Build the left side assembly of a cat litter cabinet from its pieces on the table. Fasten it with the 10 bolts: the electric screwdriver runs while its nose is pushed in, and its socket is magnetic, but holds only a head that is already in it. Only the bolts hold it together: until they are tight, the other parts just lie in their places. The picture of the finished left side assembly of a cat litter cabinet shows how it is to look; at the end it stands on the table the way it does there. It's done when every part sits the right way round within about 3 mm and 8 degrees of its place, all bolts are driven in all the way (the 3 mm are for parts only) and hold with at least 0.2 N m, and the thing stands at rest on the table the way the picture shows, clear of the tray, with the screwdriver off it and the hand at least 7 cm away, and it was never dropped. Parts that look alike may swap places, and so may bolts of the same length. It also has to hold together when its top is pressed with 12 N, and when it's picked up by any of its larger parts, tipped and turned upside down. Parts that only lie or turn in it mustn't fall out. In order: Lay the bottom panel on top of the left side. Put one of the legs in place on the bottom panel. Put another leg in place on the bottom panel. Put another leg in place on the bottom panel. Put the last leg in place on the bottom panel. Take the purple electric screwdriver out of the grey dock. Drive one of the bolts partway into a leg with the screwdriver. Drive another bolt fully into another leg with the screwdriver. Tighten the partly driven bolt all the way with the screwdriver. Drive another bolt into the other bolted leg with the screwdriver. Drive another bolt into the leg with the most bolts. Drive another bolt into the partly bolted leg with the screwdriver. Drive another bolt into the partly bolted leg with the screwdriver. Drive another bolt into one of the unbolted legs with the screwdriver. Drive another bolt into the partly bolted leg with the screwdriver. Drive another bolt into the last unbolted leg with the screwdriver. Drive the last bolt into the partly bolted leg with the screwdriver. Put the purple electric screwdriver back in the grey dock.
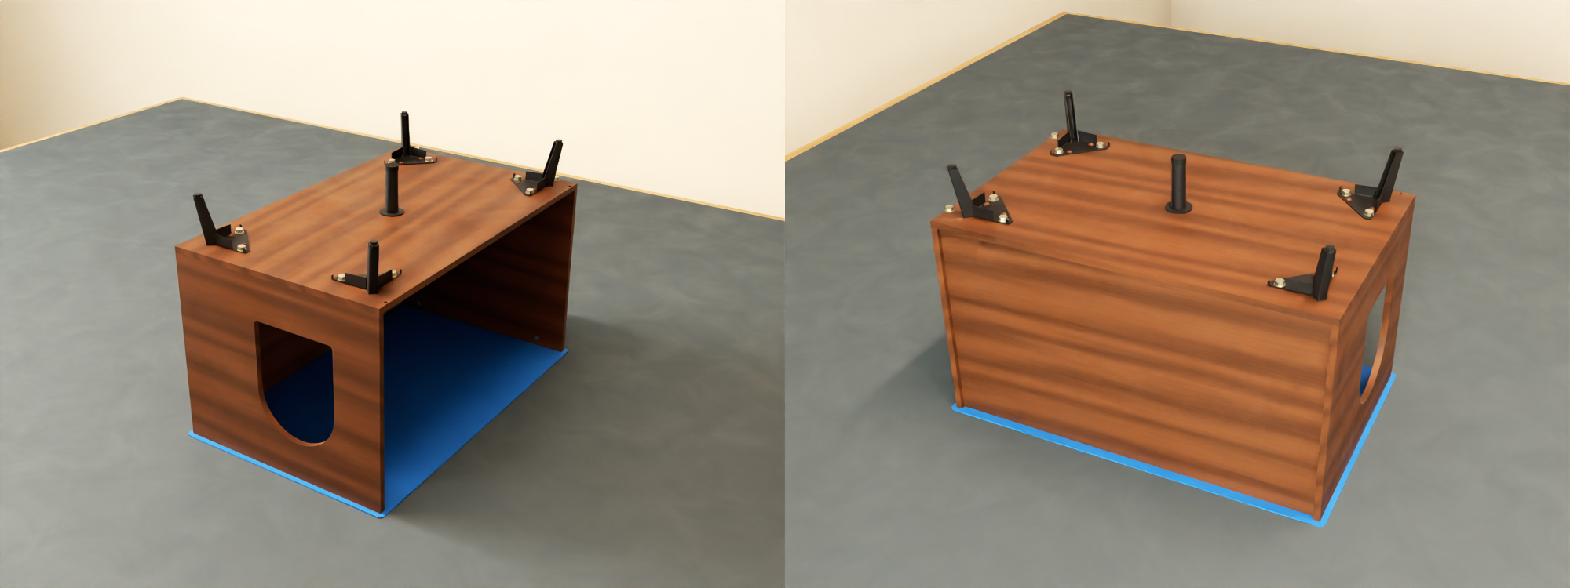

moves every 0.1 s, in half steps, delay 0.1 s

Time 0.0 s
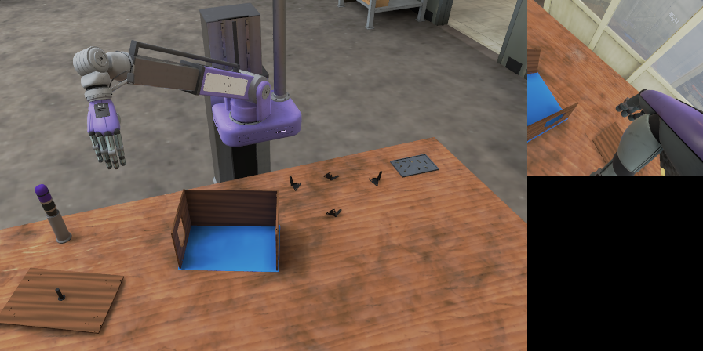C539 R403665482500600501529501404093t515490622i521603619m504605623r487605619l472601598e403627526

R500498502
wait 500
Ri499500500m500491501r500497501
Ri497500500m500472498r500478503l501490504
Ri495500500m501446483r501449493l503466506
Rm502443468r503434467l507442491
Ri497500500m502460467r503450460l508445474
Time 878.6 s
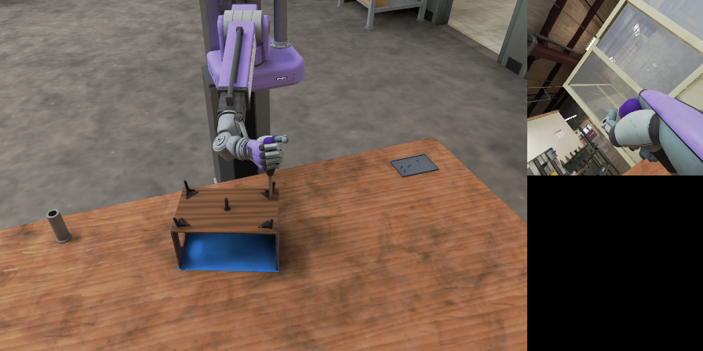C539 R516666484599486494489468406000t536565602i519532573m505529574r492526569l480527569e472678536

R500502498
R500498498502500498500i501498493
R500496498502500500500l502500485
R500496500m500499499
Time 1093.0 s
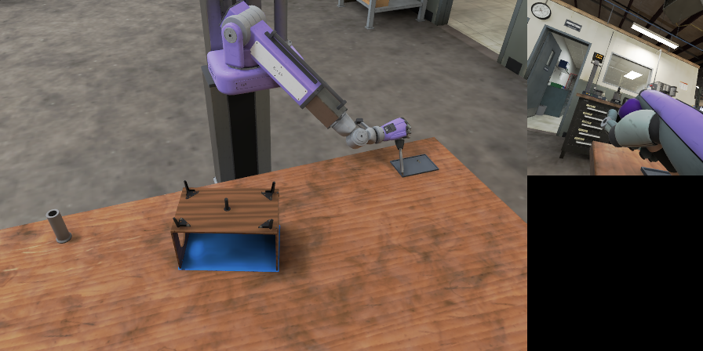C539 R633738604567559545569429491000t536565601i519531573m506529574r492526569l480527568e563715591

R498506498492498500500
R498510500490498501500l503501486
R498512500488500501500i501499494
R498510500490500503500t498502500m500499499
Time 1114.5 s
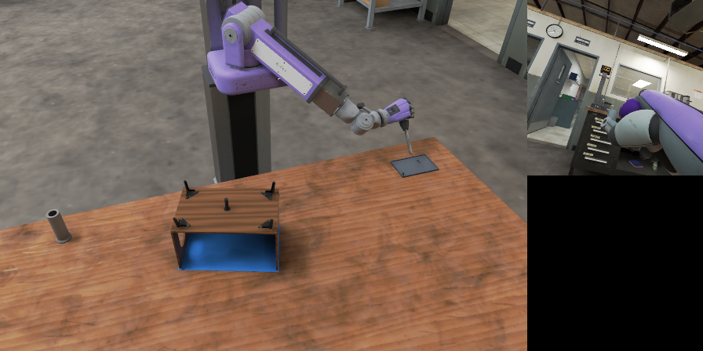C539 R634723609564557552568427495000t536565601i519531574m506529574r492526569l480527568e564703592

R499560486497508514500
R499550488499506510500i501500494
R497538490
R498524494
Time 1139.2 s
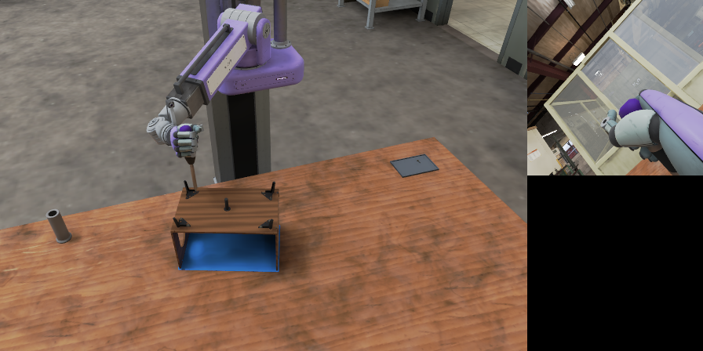C539 R460660490596487476473469409000t536565602i519531574m505529574r492526569l480527568e431673547

R500500502l503500485
R500502504i502500494
R500502504m500499498
R498502504
R498504504
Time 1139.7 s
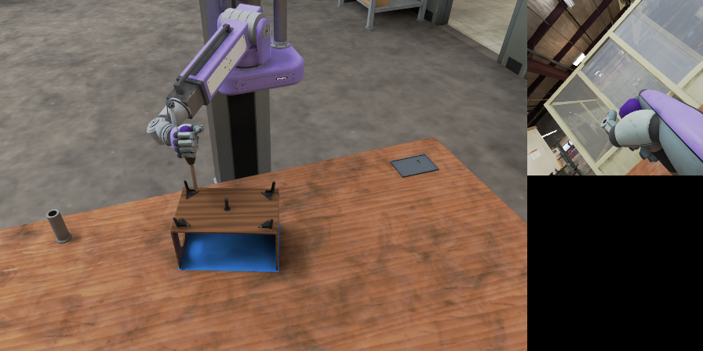C539 R460661490596487476473469409000t536565602i519532574m505529574r492526569l480527568e431674548

R500504506m500500499
hold
R500500504
R500500502502500502500i501499494
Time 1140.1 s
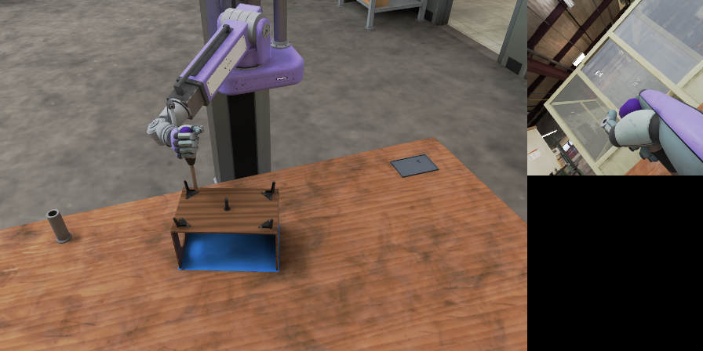C539 R460662491596487476473469409000t536565602i519532574m505529574r492526569l480527568e431674548

hold
Rl502500486
hold
R500500500
hold
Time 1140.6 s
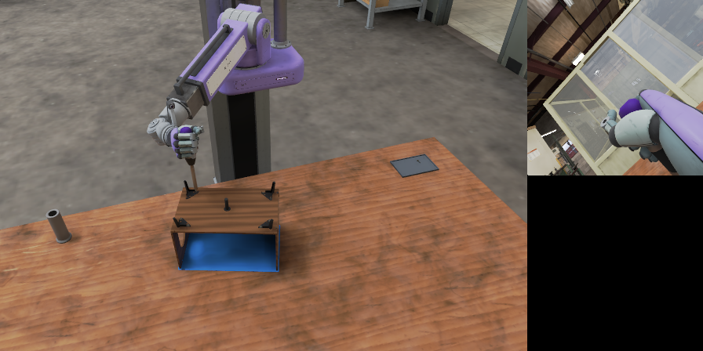C539 R460662491596487476473469409000t536565602i519532574m505529574r492526569l480527568e431674548

hold
hold
R502500502i500499494
hold
R500500502l503501485
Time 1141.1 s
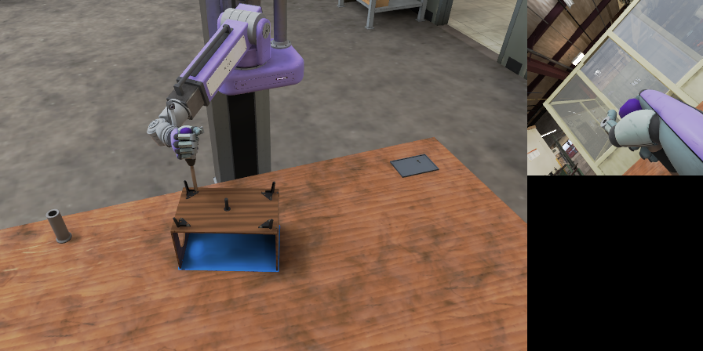C539 R460663491596487476473469409000t536565602i519532573m505529574r492526569l480527568e431675548

R500500502
R500502502
R500502502
hold
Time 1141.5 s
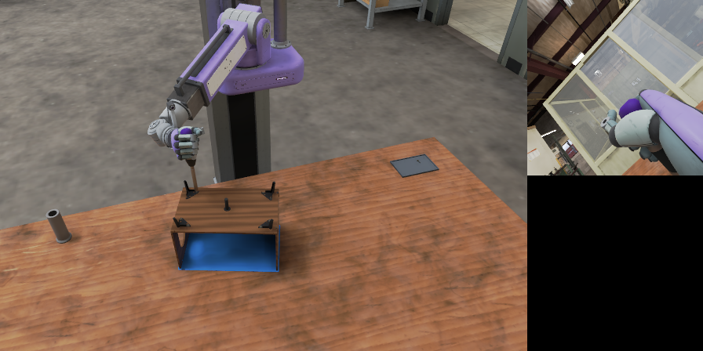C539 R460663491596487476473469409000t536565602i519532573m505529574r492526569l480527568e431675548

R500500502
Ri501498495
R500500500
hold
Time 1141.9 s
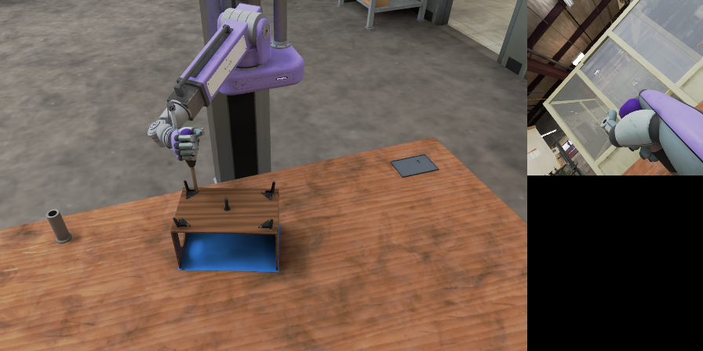C539 R460664491596487476473469409000t536565602i519531574m505529574r492526569l480527568e431676548

R500498502
hold
Rl502500485
Ri501499494
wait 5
Ri502500494
Rl503501485
Rt499503499
hold
hold
hold
Rt498503498i501499495
hold
hold
hold
Ri500499494
hold
hold
Rl502500485
hold
Rm500501499
hold
hold
Rm500500499
hold
Rl503500485
Ri501500495
hold
hold
R500498500t498502499
Rm500499499
R502498498r499503484
hold
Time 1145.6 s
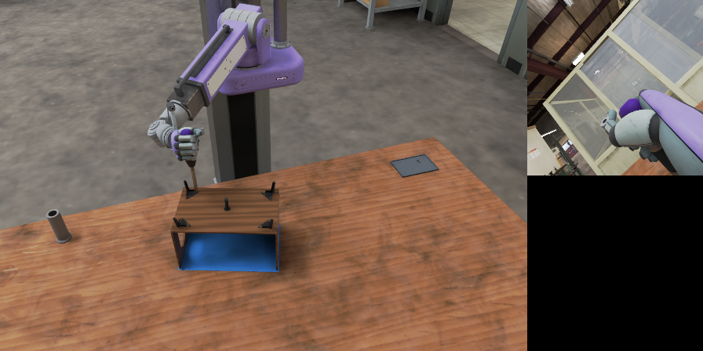C539 R460664491596487476473469409000t536565602i519532574m505529574r492526569l480527568e431676548

hold
R500498500i501499495
R500498498
Rt497502499
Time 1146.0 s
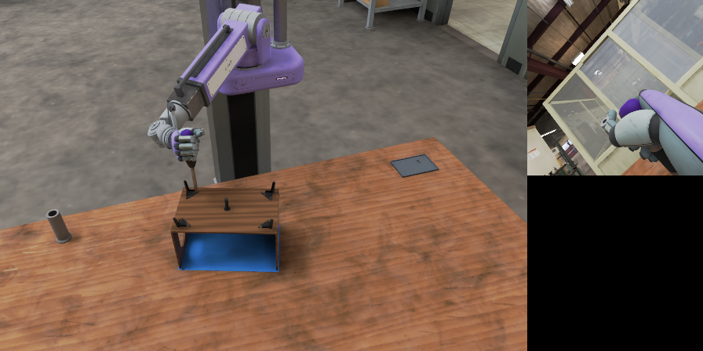C539 R460664490596487476473469409000t536565602i519532574m505529574r491526569l480527568e431676548

hold
R500498502
R500498504
R498498504i501499494r500503484
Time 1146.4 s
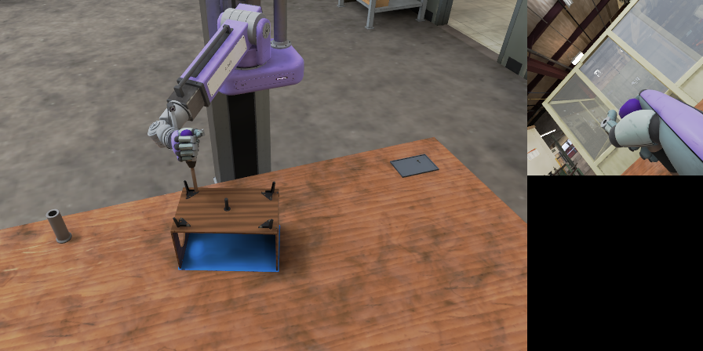C539 R460664490596487476473470409000t535565602i519532574m505529574r491526569l480527568e431676548

Rm500500498
Rt498503499
hold
hold
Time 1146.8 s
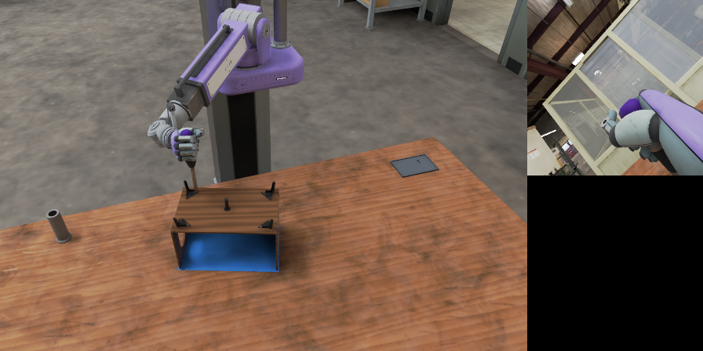C539 R460664490596487476473469409000t536565602i519532574m505529574r492526569l480527568e431676548

hold
Rm500501499
hold
Rt499503498
hold
hold
hold
Rm501500499
hold
hold
Rl503501485
Ri501498494m500499499
hold
hold
Rm499500499r500503485
hold
Ri501499494
Rt498503498
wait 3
Rm500500498
Rl502500485
hold
Ri501500494
Rm501500499
Rt498502499
R500500500
R502502500500500500500
R502504500
R502506500
R500508502500500498500l503501485
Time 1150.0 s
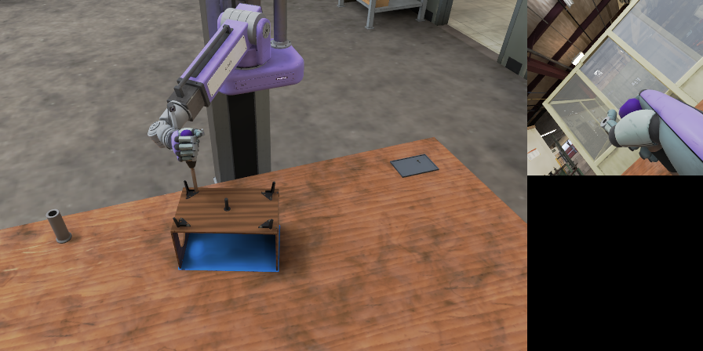C539 R460664490596487476473469409000t536565601i519532573m506529574r492526569l480527568e431676548

R498508502
Rm499500499
R500504500r500503484
hold
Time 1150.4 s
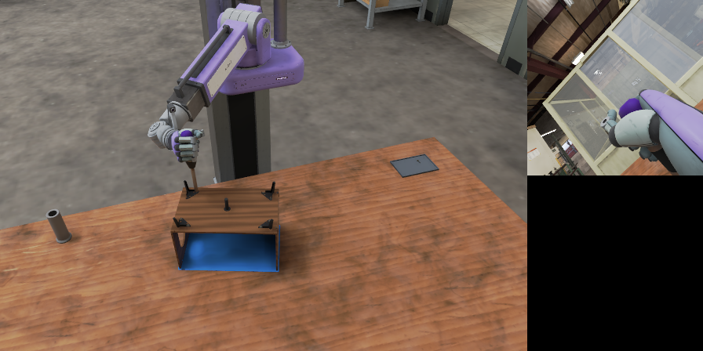C539 R460665490596487476473469409000t536565601i519532573m505529574r492526569l480528568e431677548

R500504500
hold
R500504500500500496500
Ri500499495
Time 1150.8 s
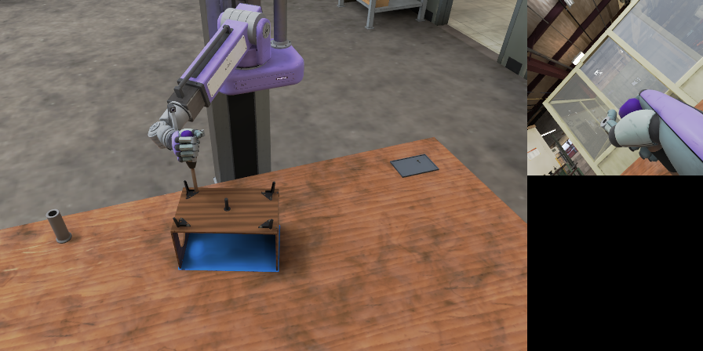C539 R460665491596487476473469409000t536565601i519532573m505529574r492526569l480528568e431677548

hold
Rr499503484
Rm501500499
R500506500l502500486
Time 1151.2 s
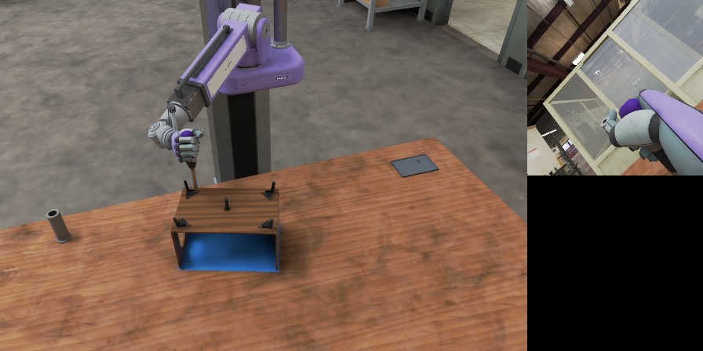C539 R460665491596487476473469409000t536565601i519532574m505529574r492526569l480527568e431677548

hold
hold
hold
hold
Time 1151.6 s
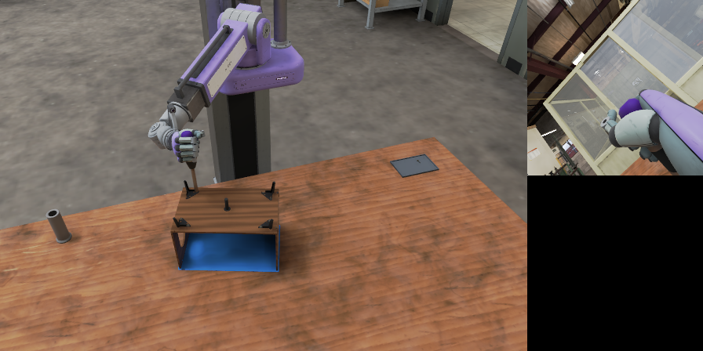C539 R460665491596487476473469409000t536565601i519532574m506529574r492526569l480527568e431677548

Ri501499494
R498506500
Rm499500499
hold
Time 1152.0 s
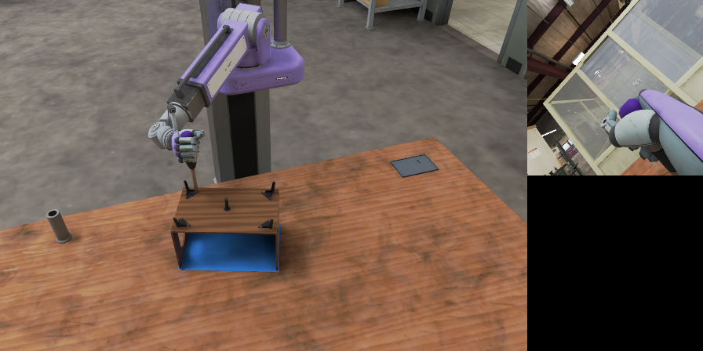C539 R460666491596487476473469409000t536565601i519532574m506529574r492526569l480527568e431677548

hold
hold
R500504498
Rl502500485
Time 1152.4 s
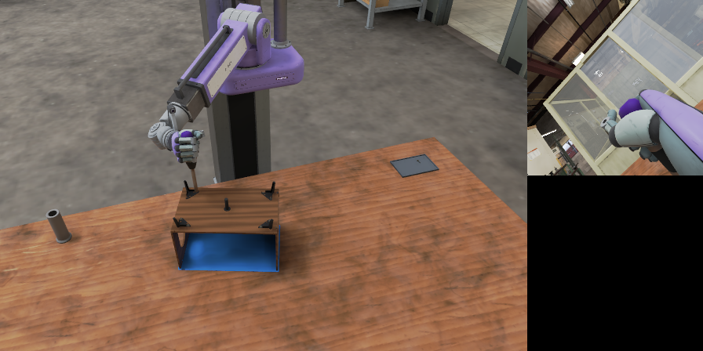C539 R460666491596487476473469409000t536565601i519532574m505529574r492526569l480527568e431677548

Rt498503499
R500504500
hold
Rm501500499
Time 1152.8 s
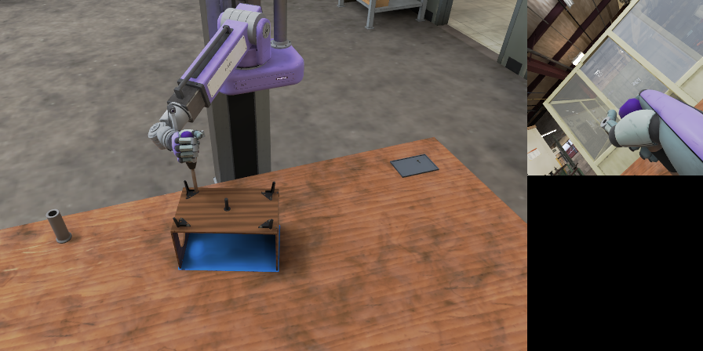C539 R460666491596487476473469409000t536565602i519532574m505529574r492526569l480527568e431677548

hold
hold
R500506500l503501485
hold
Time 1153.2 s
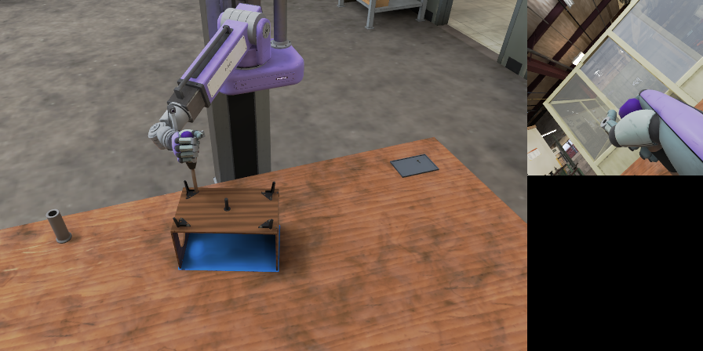C539 R460666491596487476473469409000t536565602i519532574m506529574r492526569l480527568e431677548

Ri502498494
hold
hold
hold
